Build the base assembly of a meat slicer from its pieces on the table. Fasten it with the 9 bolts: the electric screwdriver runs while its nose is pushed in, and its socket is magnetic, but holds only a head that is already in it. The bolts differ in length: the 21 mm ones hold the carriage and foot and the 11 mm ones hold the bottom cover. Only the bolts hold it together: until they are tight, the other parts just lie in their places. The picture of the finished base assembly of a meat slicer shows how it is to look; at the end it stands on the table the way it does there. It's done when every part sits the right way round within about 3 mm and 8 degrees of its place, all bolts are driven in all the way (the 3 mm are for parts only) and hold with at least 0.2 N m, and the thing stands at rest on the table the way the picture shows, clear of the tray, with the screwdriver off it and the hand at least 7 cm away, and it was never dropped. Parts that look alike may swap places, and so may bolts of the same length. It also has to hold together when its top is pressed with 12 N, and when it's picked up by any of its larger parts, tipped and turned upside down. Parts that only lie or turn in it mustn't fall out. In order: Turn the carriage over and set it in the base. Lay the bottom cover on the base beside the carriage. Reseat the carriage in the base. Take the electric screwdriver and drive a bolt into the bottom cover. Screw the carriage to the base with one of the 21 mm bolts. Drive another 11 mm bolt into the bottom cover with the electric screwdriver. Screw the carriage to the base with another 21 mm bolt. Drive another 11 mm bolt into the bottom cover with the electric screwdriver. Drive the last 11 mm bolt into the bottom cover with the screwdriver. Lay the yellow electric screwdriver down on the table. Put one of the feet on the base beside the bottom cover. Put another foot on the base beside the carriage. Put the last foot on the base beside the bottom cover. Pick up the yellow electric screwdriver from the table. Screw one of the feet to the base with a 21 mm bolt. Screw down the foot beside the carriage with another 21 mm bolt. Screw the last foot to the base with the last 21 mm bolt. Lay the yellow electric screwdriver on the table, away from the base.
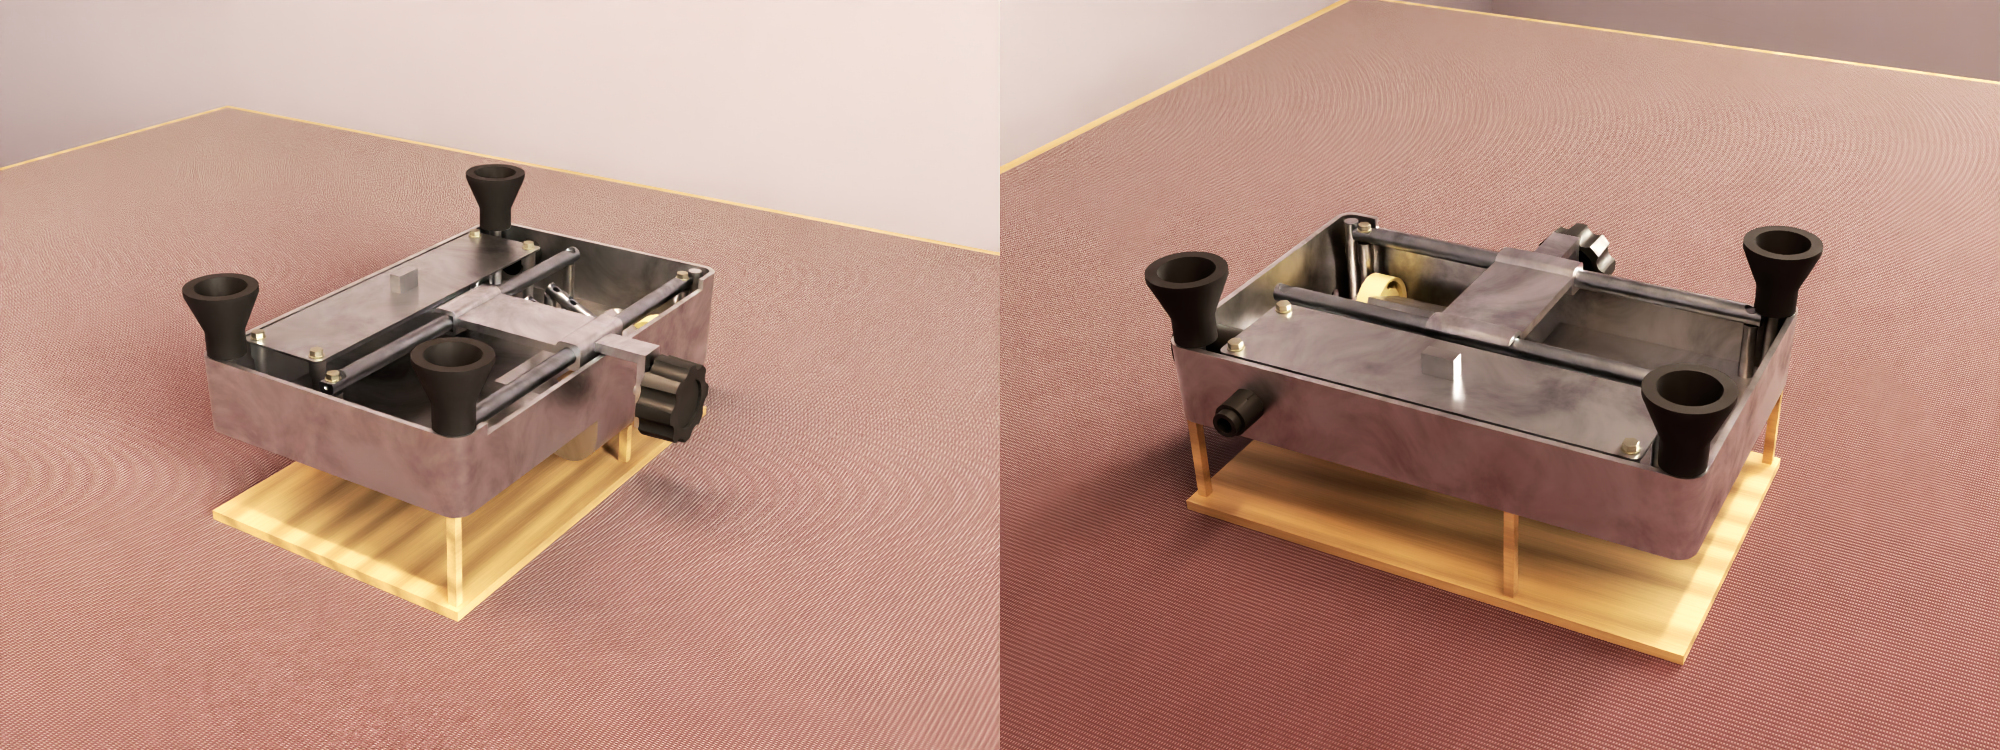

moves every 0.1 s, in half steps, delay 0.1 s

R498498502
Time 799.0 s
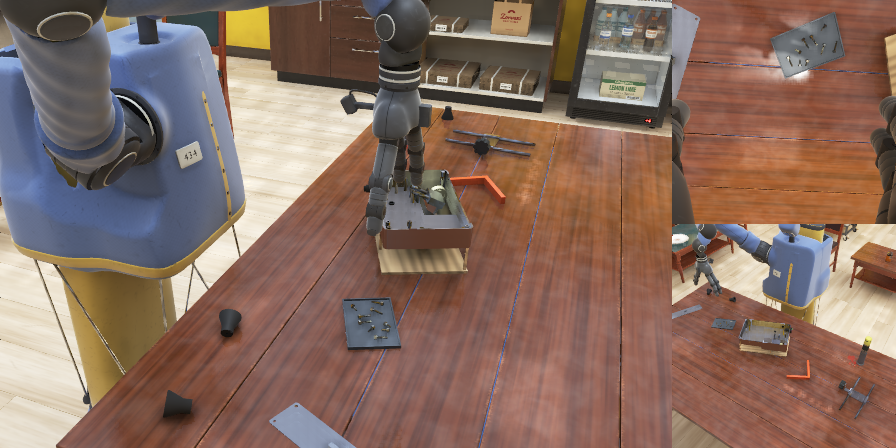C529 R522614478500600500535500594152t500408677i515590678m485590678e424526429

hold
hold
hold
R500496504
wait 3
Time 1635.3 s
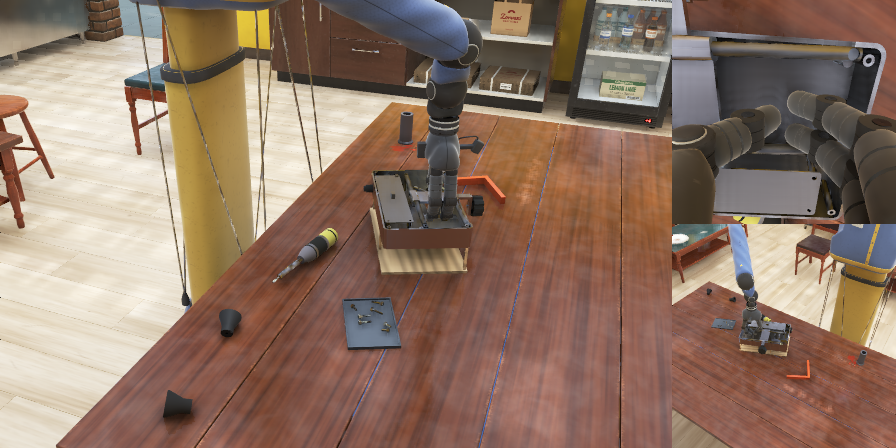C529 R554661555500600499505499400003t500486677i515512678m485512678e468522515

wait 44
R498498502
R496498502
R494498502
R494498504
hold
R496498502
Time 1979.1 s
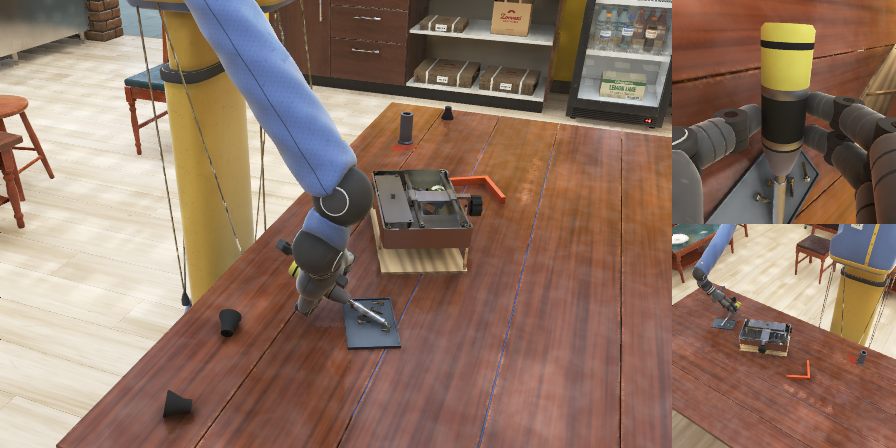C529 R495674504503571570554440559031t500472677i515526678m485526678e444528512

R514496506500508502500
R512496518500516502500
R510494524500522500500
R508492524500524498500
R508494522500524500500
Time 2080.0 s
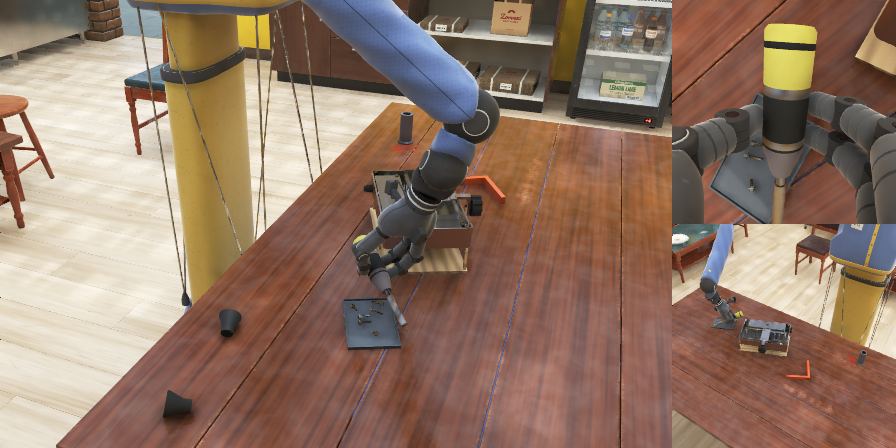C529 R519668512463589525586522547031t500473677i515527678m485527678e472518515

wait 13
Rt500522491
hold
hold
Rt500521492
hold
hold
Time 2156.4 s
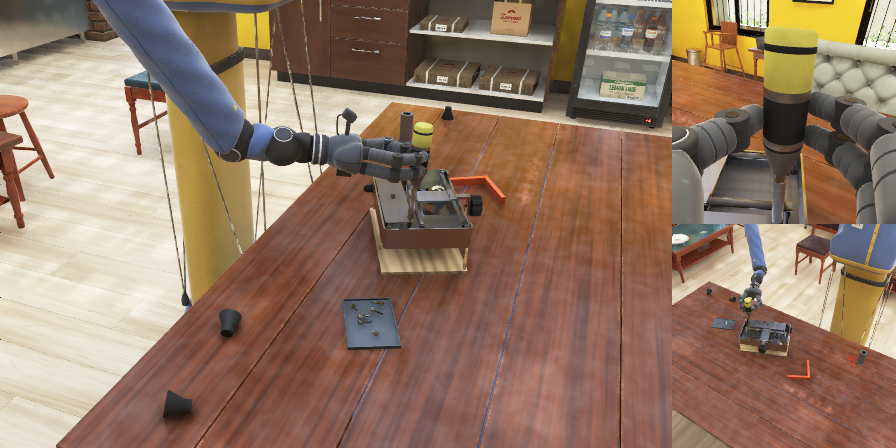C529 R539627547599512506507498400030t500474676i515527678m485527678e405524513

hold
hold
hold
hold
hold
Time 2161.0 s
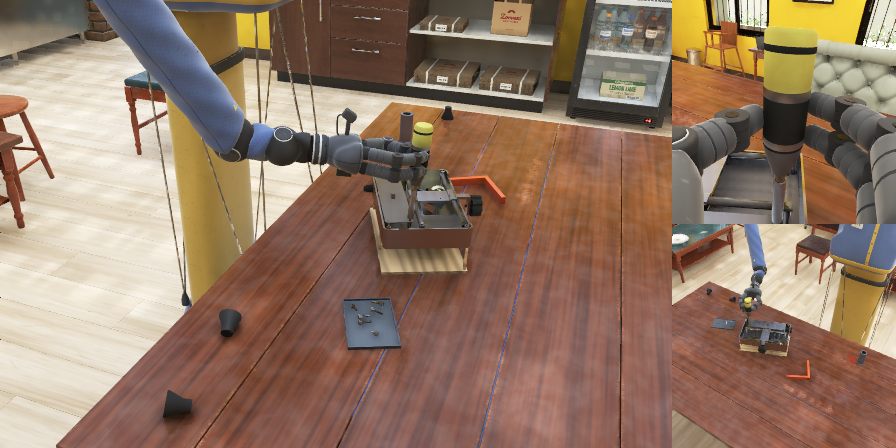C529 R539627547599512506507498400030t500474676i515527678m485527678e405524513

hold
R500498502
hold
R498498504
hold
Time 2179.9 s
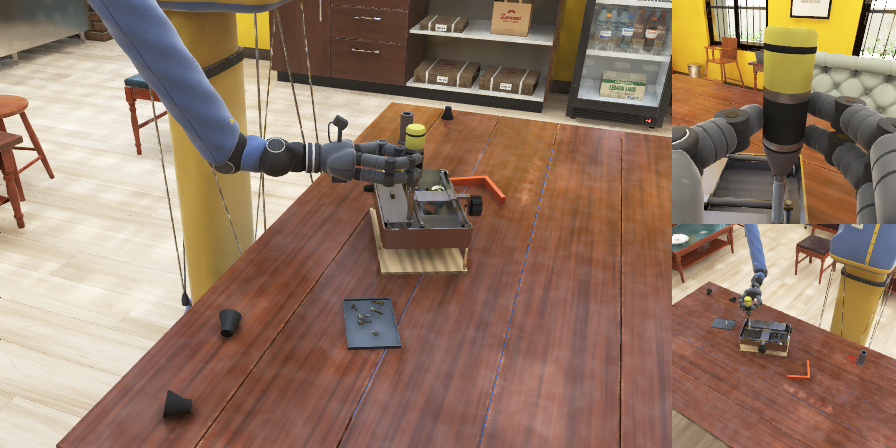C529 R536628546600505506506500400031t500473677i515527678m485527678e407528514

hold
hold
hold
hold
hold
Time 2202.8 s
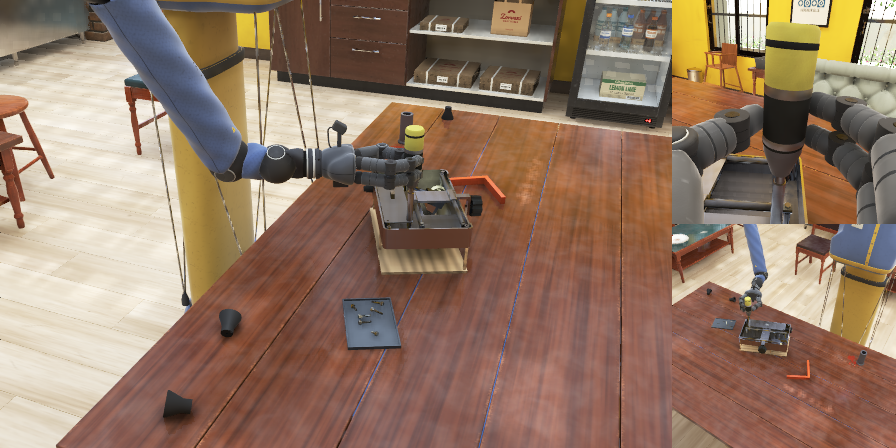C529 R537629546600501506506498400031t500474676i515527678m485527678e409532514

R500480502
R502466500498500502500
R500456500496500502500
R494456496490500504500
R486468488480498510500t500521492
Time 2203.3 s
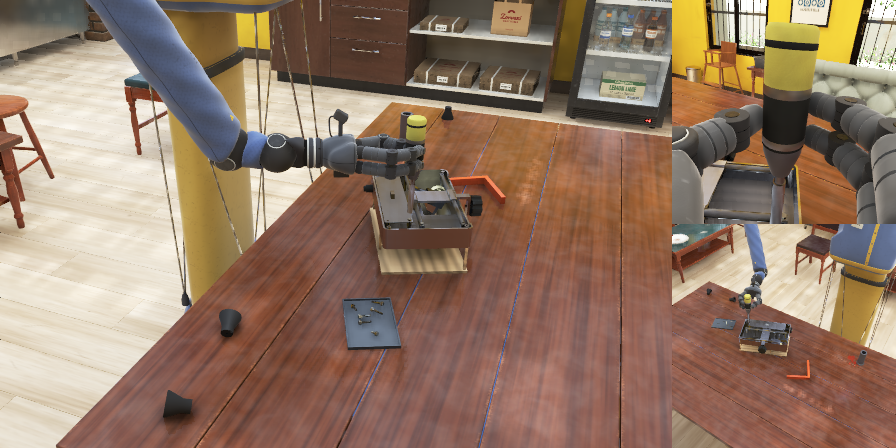C529 R537623546600502506506496400031t500473676i515527678m485526677e406527514

R482480482470496516500i500483495
R480486480466496518500
R480486480466496518500
R478486480466498518500
R480486482468496516500
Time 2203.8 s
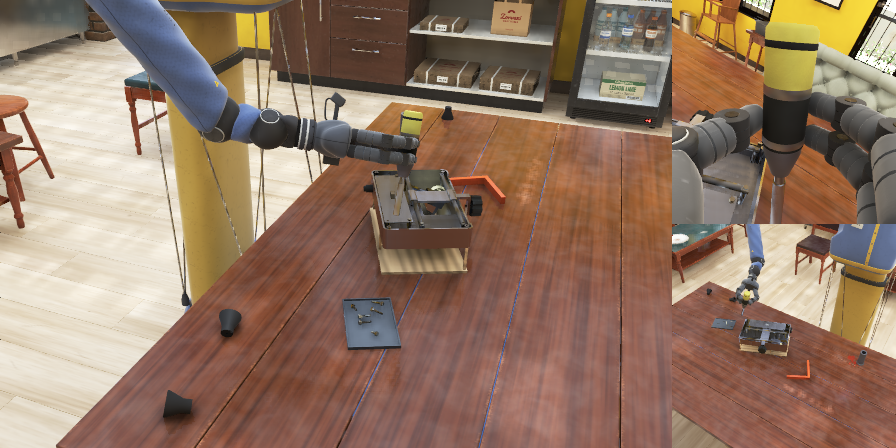C529 R532620540598519505511470405031t500473676i515527678m485526677e395513514

R480488480468496518500
R480492480466496518500
R480494478466494518500
R480494480468490518500m500484495
R480496480470490518500
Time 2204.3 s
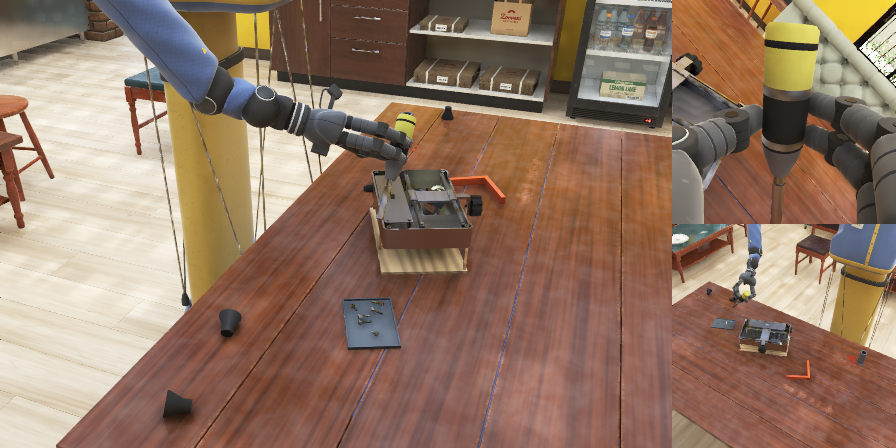C529 R527619534594535501521445419030t500473676i515527678m485526677e385501516

R480498482470490518500
R482500482470488518500
R482500480468488518500
R480500484468488520500e478484510
R480500484470488520500
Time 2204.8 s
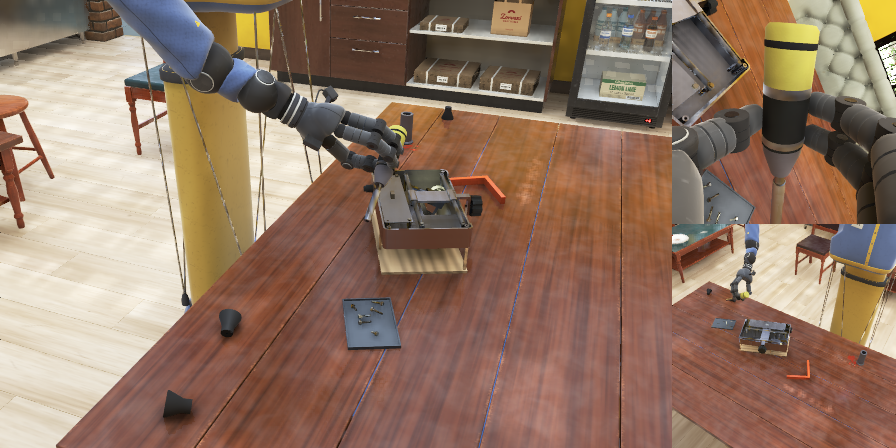C529 R522621529586550497539429441031t500473676i515527678m485526677e379493518

R482498484470488518500
R482500486470486518500
R484500484472486518500
R484502484472484520500
R484502482472482520500
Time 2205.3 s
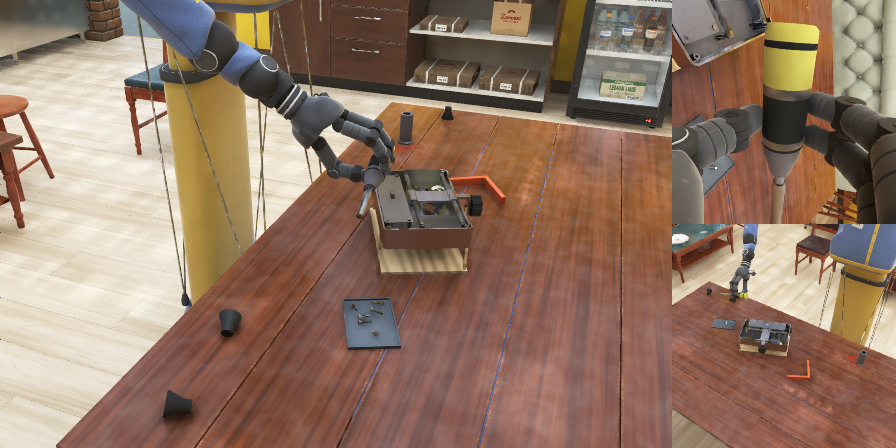C529 R517623523577563492558425468031t500473676i515527678m485526677e375489520

R484502484474482520500
R484504484474482520500
R484504486472482520500
R484506484472482520500
R484504484474482520500
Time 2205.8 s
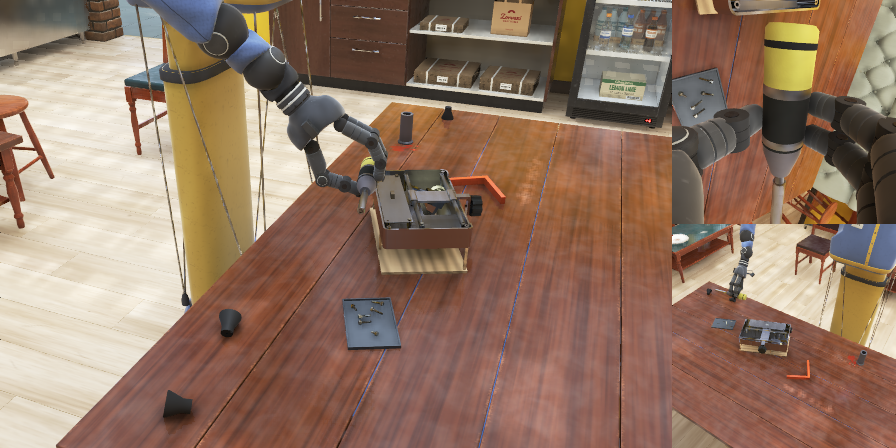C529 R513625518566574487574433498031t500473676i515527678m485526677e374487521

R482504484474482520500
R482504484474482520500
R480508484476480520500
R482508482478478520500
R486508484478478522500
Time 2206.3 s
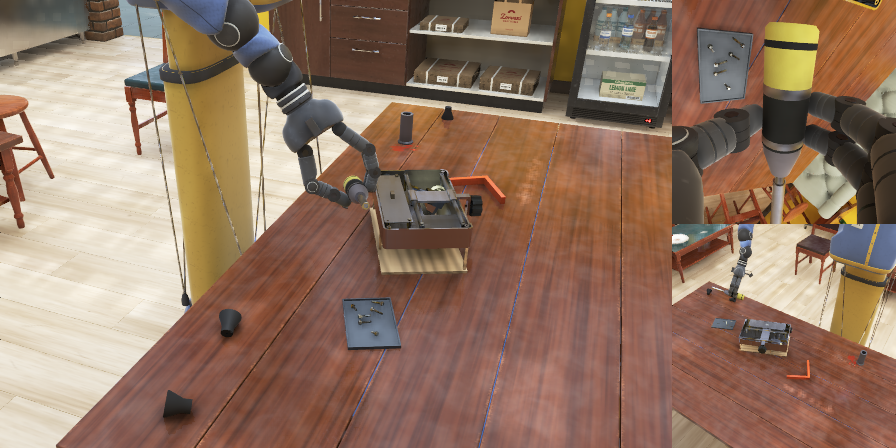C529 R508629513555581480583450526031t500473676i515527678m485526677e375487520

R488508486478478522500
R488506486478478522500
R486508484478480522500
R486508484478480522500
R486508486478478522500
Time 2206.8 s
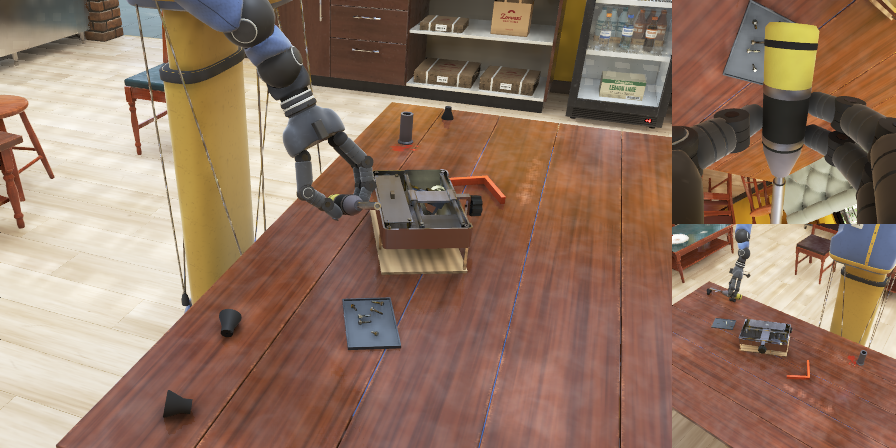C529 R504633507543586473582475551031t500473676i515527678m485526677e379490518

R484506486478478522500
R484506486480478522500
R484510488480478524500
R484512488482476524500
R484510486484476524500
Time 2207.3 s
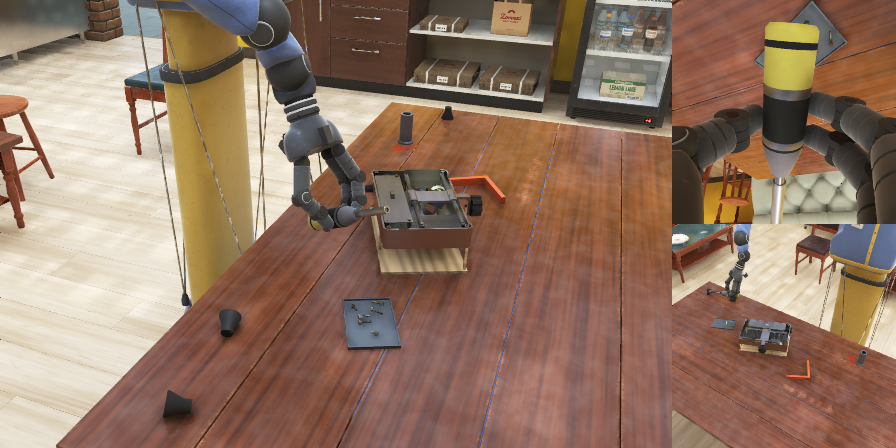C529 R500637503531588465571503570031t500473676i515527678m485527678e383494517

R484510482484478524500
R484512484482478524500
R482514486484476524500
R482514486484476524500
R484514486484476524500
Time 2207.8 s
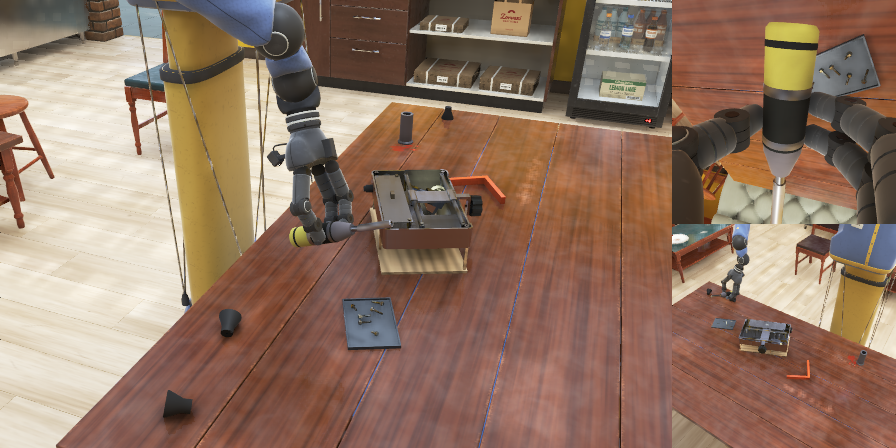C529 R495641497520589458550527582031t500473676i515527678m485527678e388498515

R484514488484478526500
R484512486482478526500i500483494
R484514486484476524500
R484518486486476526500
R486520486486478528500
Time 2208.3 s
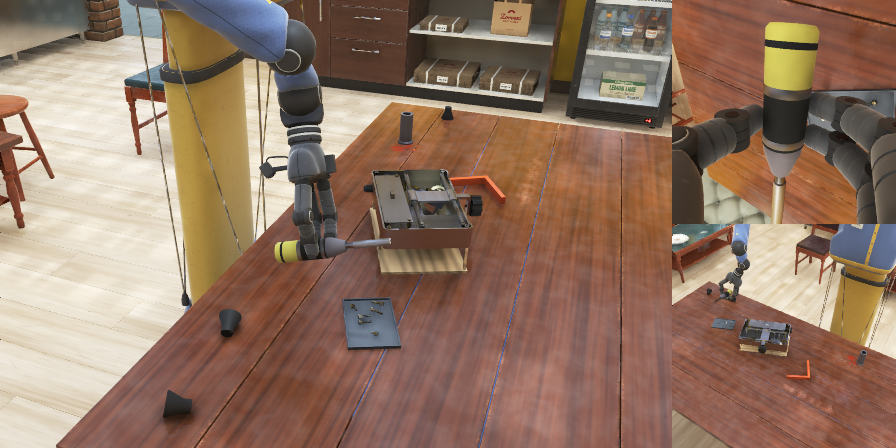C529 R490647492511585449522548585031t500473676i515527678m485527678e393504513

R490522488488478526500
R486522488488478526500
R486522488488478528500e532524496
R486522488488476528500
R486522488488476528500
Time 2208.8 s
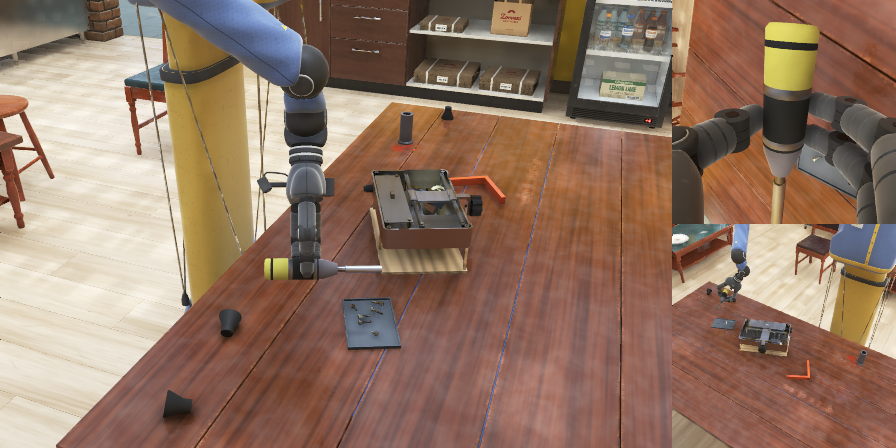C529 R487654487501581442490558581031t500473676i515527678m485527678e401511512

R484524488488478528500
R486522488488478526500
R486520488488478524500
R488520492490482522500e522522498
R490524492494488516500
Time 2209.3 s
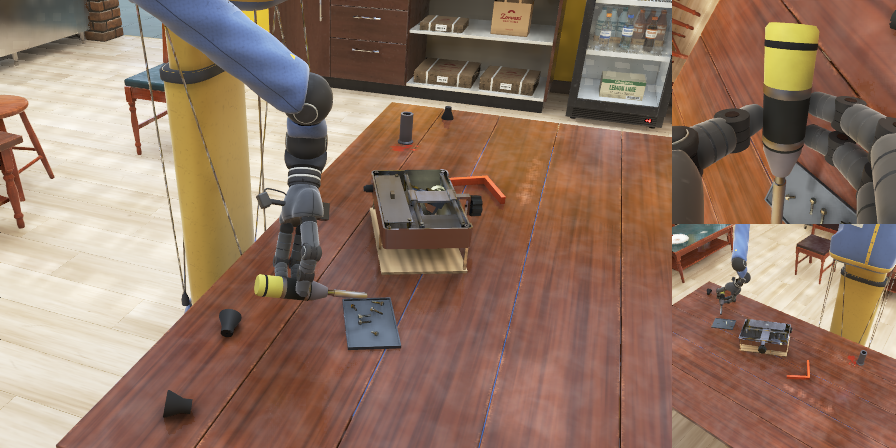C529 R483661483495574433459559569031t500474676i515527678m485527678e407518512

R494526494496492510500
R494530498
R498522502
R500506502
hold
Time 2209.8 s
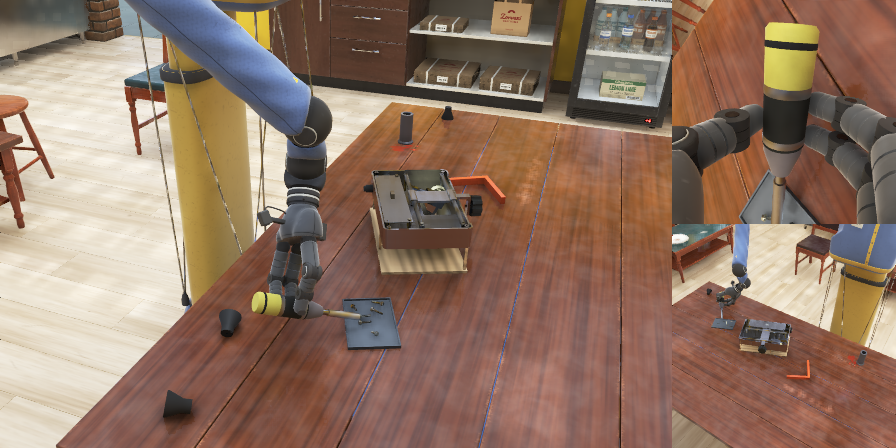C529 R481669481494572431451558565031t500474676i515527678m485527678e411523512

hold
hold
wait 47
R498498510
R494506522498502500500
R492512526
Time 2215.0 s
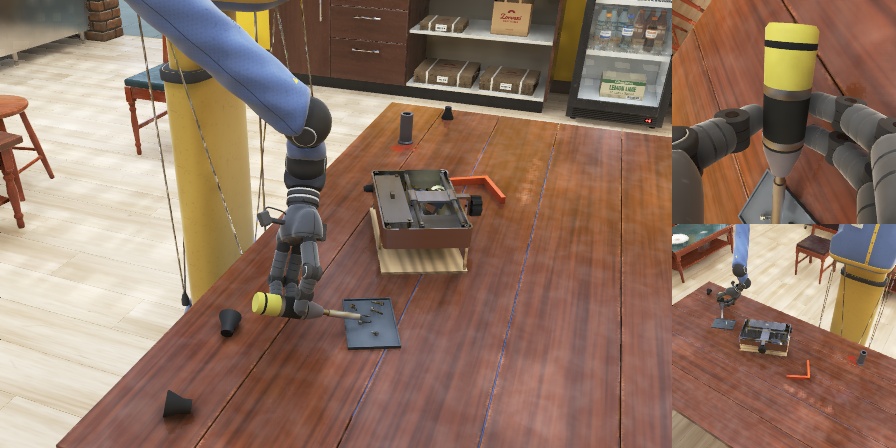C529 R481670482494572431452558566031t500474676i515527678m485527678e411523512

R496512518498502500500
R498510508
R500510504
R500506504
hold
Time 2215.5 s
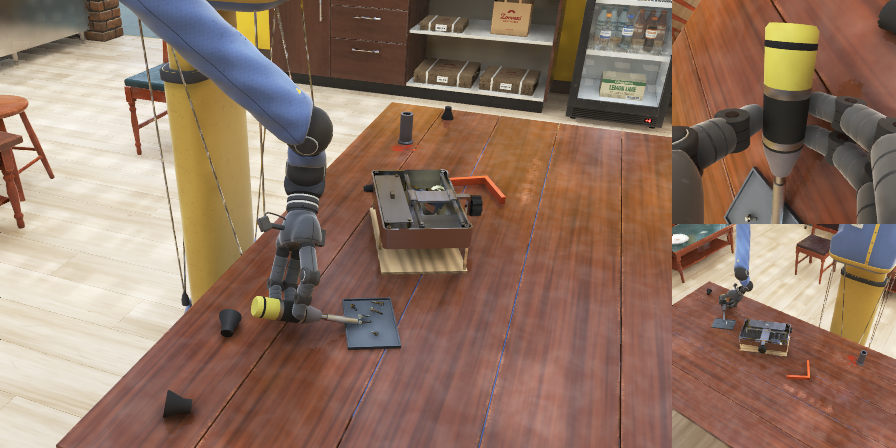C529 R481674484493572431452559566031t500474676i515527678m485527678e413527512

hold
hold
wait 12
R502494504500502500500
R504496504
R506496506
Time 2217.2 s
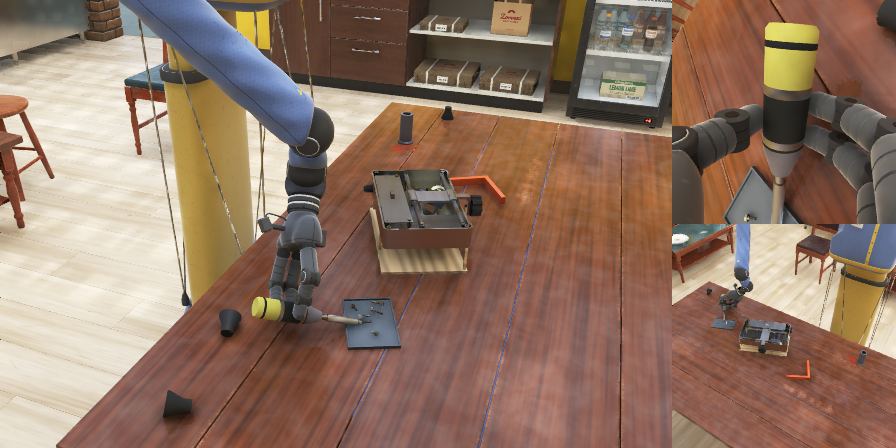C529 R481674485493572431453559566031t500474676i515527678m485527678e414527513

R510496506
R514496508i500482494e516506498
R518496510
R520496510
R522494510
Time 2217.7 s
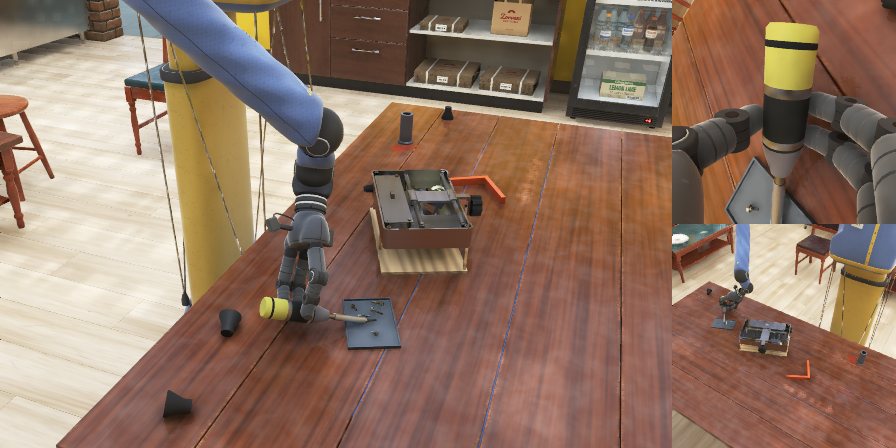C529 R485675486493572431453559566031t500473676i515527678m485527678e417529512

R524494510
R524494510
R522496510
R518496506500498500500
R516494498500492500500
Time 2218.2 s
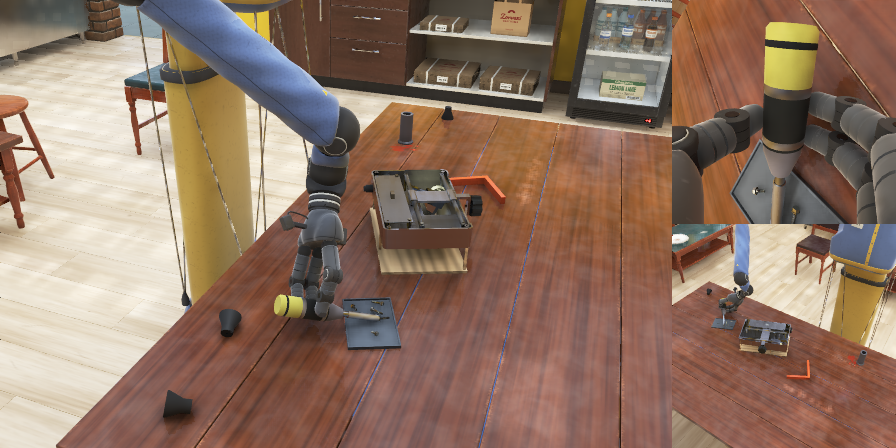C529 R491675488493572431453559566031t500473676i515527678m485527678e421532513

R512494490498486500500
R508494486498480500500
R504494482500478500500
R504494480500478500500
R508494480500478498500
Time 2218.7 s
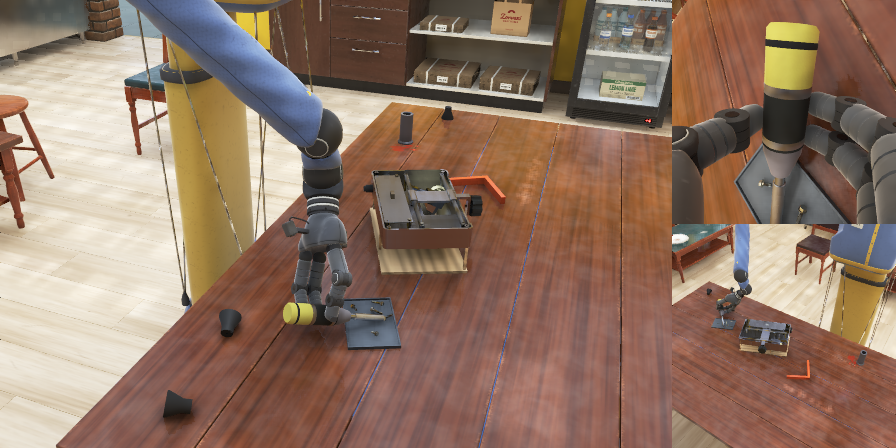C529 R494675483503572430443559558031t500473676i515527678m485527678e418528512

R508492482500478498500
R510492482500476498500
R512492484500476500500
R512492484500478500500
R512492484500478498500
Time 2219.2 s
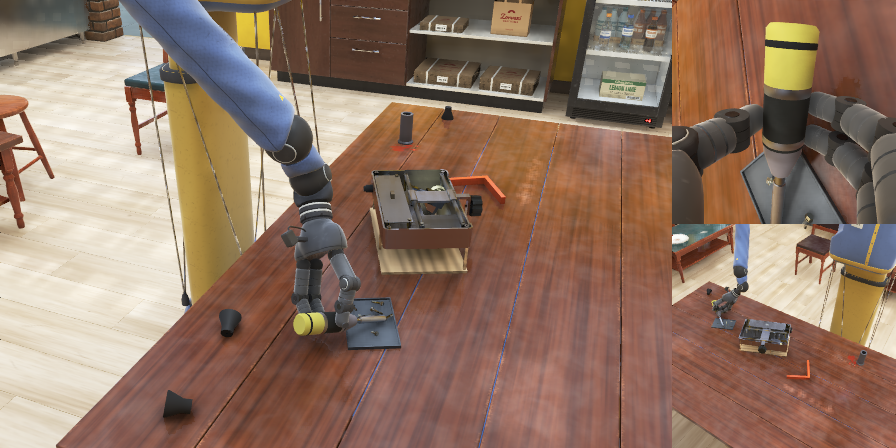C529 R498675478517572433433558546030t500474676i515527678m485527678e412522512

R512494484498478498500
R512492484498476498500
R514494486500476500500
R516494488500478500500
R518494490500478498500
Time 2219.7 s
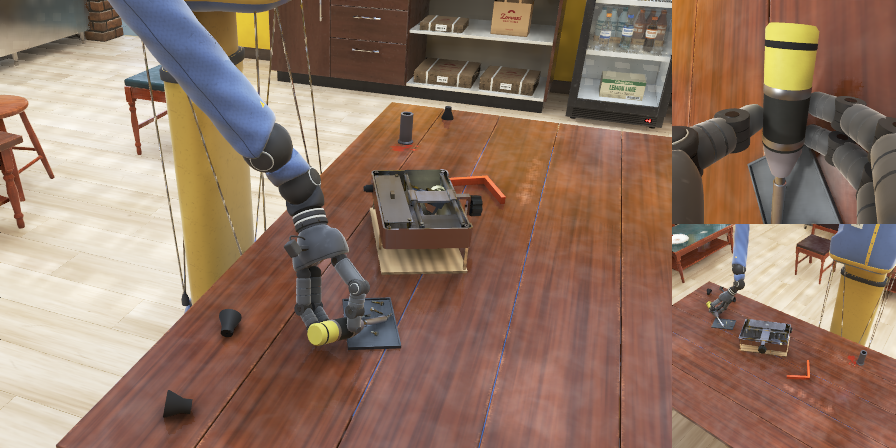C529 R503674473530572437425558531030t500474676i515527678m485527678e408520512

R518494490500478498500
R518494490500478498500
R518494490500478498500
R518494490500478500500
R520492492500478500500
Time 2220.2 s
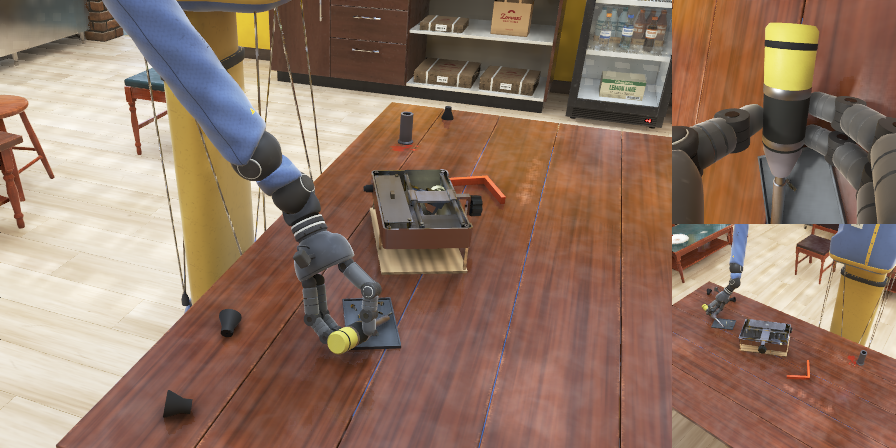C529 R508675470543572445421559516030t500474676i515527678m485527678e407519512

R520492494500478500500
R520492500498480500500
R520492500498480498500
R522494498500480498500
R522496496500478500500
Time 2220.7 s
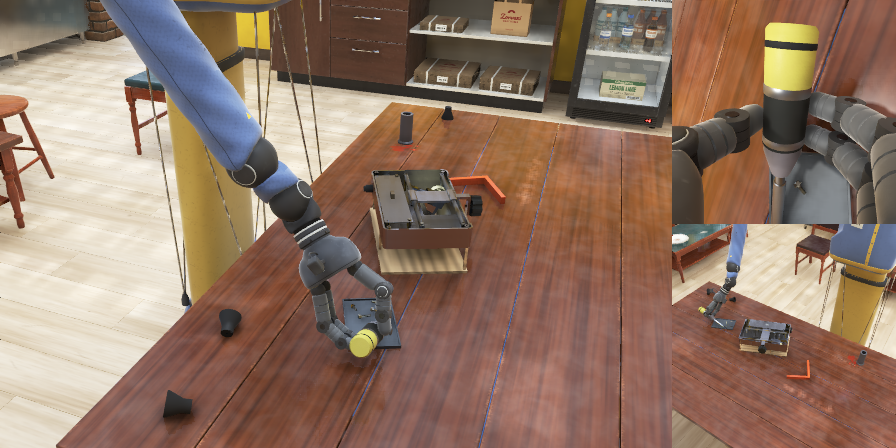C529 R515674468553571454419559500030t500474676i515527678m485527678e407519512

R522496496500478500500
R518494502500482500500e518504498
R512494506500488500500
R506492514500494498500
R498494522t500521493
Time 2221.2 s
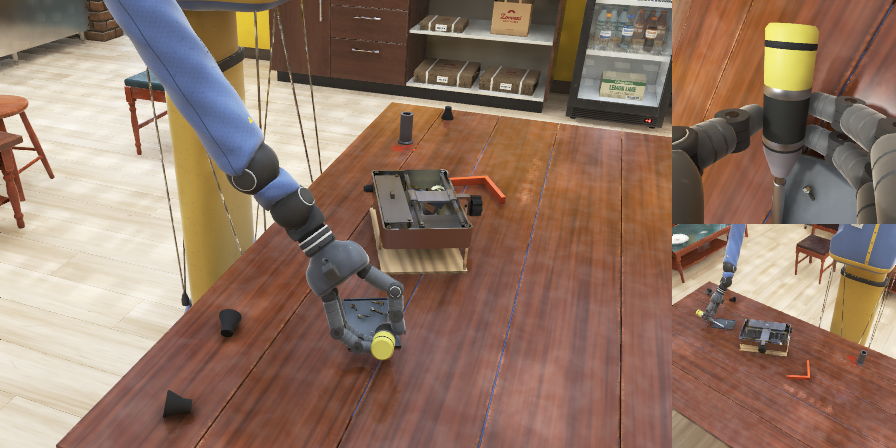C529 R520674468559572463420559487030t500474676i515527678m485527678e409519511

R496494524
R496496522
R496496522
R496494524
R498492524
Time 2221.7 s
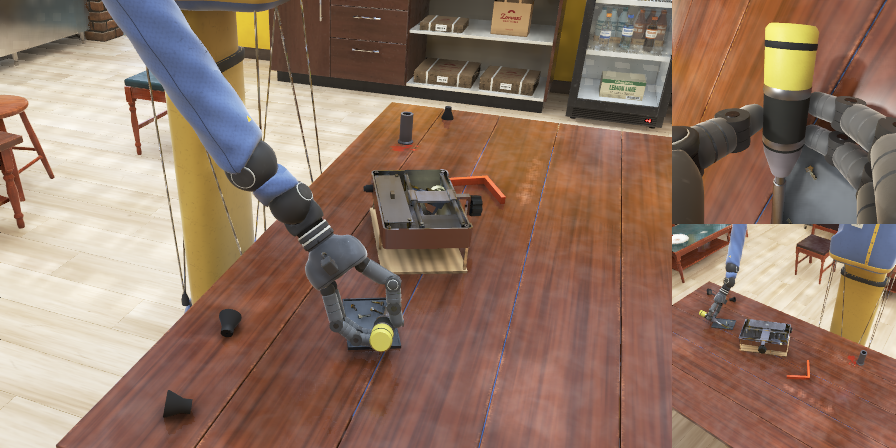C529 R520674474559571463421559487030t500474677i515527678m485527678e408519512

R500494520
R500496516
R500496510500498500500
hold
R498494504500500500500
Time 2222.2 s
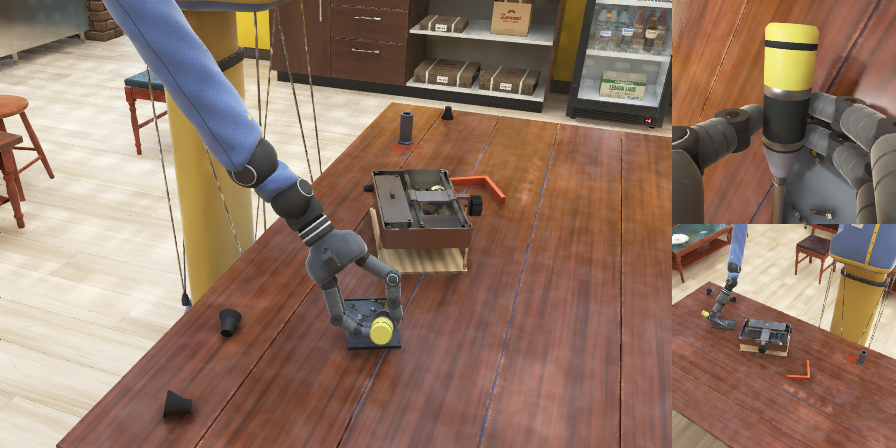C529 R520674477560571463421559487030t500474677i515527678m485527678e408519512

hold
hold
hold
hold
hold
hold
hold
hold
hold
hold
hold
hold
hold
hold
hold
Rt500521492
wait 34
R498492502
R498488498
R500480494
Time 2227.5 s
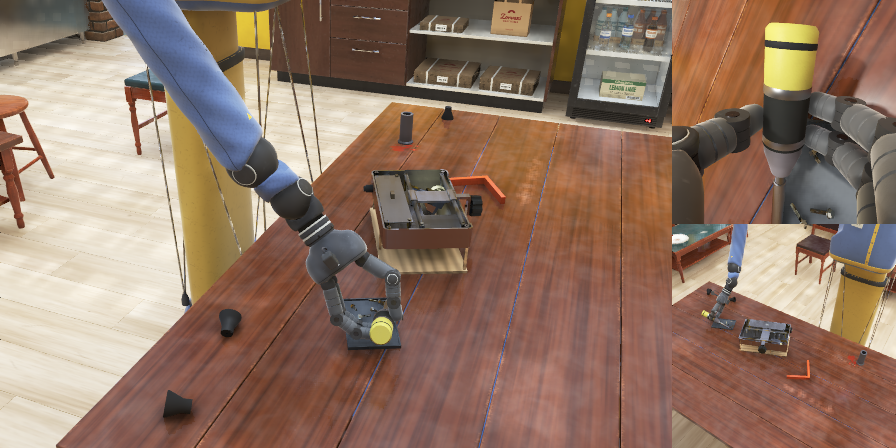C529 R520674477560572463421559487030t500474677i515527678m485527678e408519512

R506472496
R512468498
R516470502
R514476504
R508484506
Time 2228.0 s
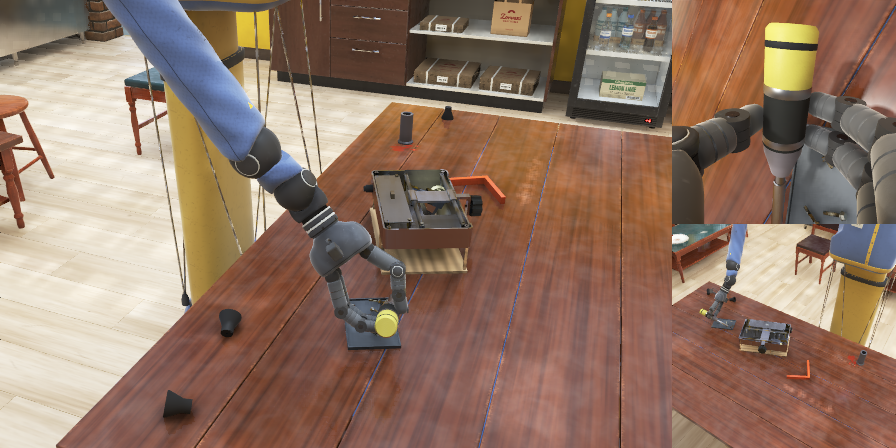C529 R522669476560571463421559487030t500474677i515527678m485527678e406516512

hold
R498494502
hold
hold
hold
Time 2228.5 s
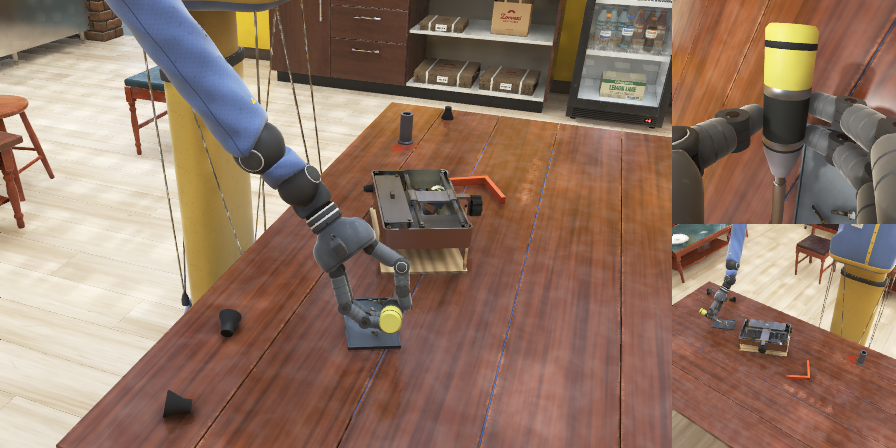C529 R523668476560571463421559487030t500474677i515527678m485527678e406515512

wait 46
R492494506500504500500
R478496510500516500500
R464498516498524500500
R458498518498528500500
R458498516500530500500
R460500516500530500500m500484495
